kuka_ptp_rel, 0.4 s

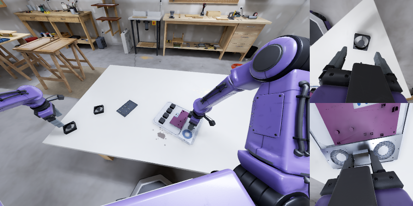R joints 139 19 -8 119 -22 -22 -29, 409 -341 29, 0 0 -100, 68 -73 0, 49. L joints 122 31 4 62 -4 -70 120, 587 477 113, 0 1 -100, 91 41 0, 85. Torso joints 704. Base. Camera 126 -17 657, 64 -15 -75, -22 -97 0

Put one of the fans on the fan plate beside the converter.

R: PTP_REL {A1 5.86, A2 0.15, A3 -0.61, A4 1.98, A5 1.47, A6 -4.44, A7 0.61}
L: PTP_REL {A1 -3.47, A2 0.26, A3 1.01, A4 -1.13, A5 -0.74, A6 2.47, A7 -1.00}
SET_torso({t1 -2.8})
